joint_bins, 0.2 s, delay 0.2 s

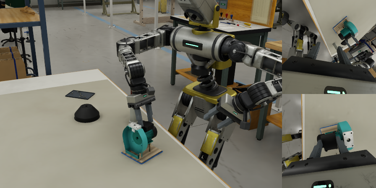R joints 86 1 -91 62 96 -74 147, 496 94 140, -2 26 -96, 100 6 0, 46. L joints 12 84 -13 100 127 -78 49, 383 337 196, 9 -70 -71, 64 -51 58, 56. Torso joints 381. Base. Camera 1278 920 724, -62 -68 -38, -74 67 1

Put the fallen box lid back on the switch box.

128 128 128 128 128 128 128 129 128 128 128 128 128 128 128 130 128 128 128 128
